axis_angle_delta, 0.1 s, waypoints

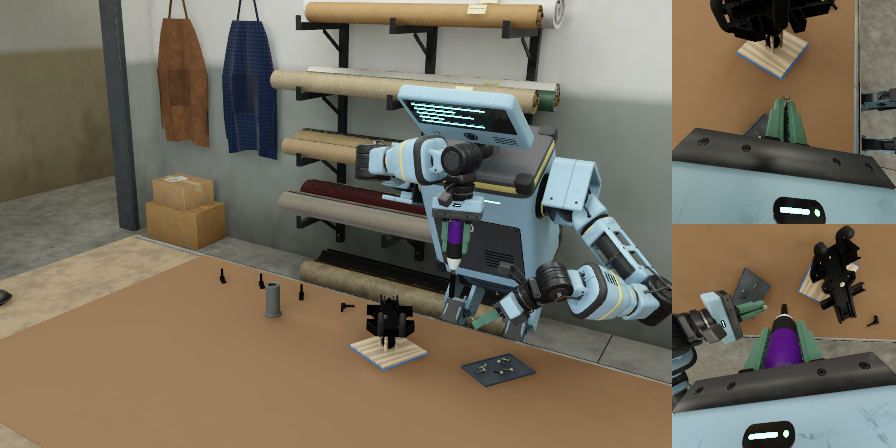R 492 92 293, 2 1 -100, 26 -97 0, 35. L 472 159 108, 12 -75 -65, -99 -5 -14, 4. Base. Camera 1859 638 822, -80 -51 -31, -54 84 2

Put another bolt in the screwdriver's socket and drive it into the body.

right position: 0.0 0.0 0.1; rotation: -0.95 -0.29 0.07 0.4; gripper: 0.0
left position: 0.9 -4.6 2.3; rotation: -0.96 0.17 0.20 25.0; gripper: 0.0
base: 0.0 0.0 0.0
